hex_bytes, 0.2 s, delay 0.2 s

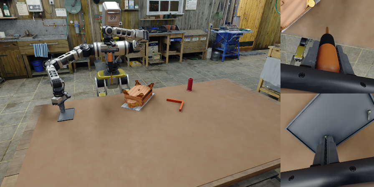R -538 631 1028, 0 100 -1, -21 -1 -98, 2. L -212 331 1195, 0 100 0, -96 0 -29, 33. Base. Camera 1407, 0 44 90, 100 0 0

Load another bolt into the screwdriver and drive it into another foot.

8038027CF80B8007FEFFF800800800800800800FEF800800800
